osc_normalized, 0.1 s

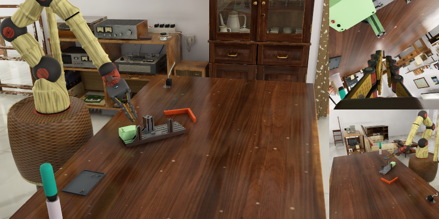R 481 -96 144, 63 -60 -49, 77 47 42, 6. Base. Camera 1090 -1492 809, -29 87 -39, 95 30 -4

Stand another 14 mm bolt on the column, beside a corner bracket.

[-0.027, 0.067, 0.002, -0.199, 0.026, 0.050, 0.91, 0.000, 0.000, 0.000]
